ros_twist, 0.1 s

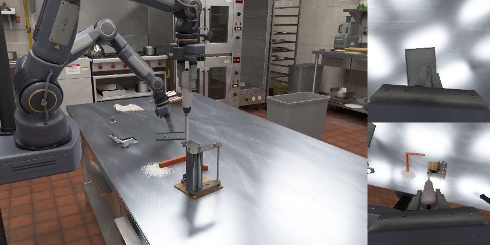R 484 -263 347, 0 1 -100, 32 -95 -1, 35. L 629 176 52, 28 -16 -95, -50 -87 0, 12. Base. Camera 33 -1149 529, 43 86 -30, 89 -45 0

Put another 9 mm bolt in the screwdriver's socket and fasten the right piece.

right_twist: {linear: {x: -0.004, y: 0.015, z: 0.000}, angular: {x: 0.00, y: 0.00, z: 0.00}}
right_gripper: {position: 0.000}
left_twist: {linear: {x: 0.000, y: 0.000, z: 0.000}, angular: {x: 0.00, y: 0.00, z: 0.00}}
left_gripper: {position: 0.012}
cmd_vel: {linear: {x: 0.000, y: 0.000}, angular: {z: 0.00}}
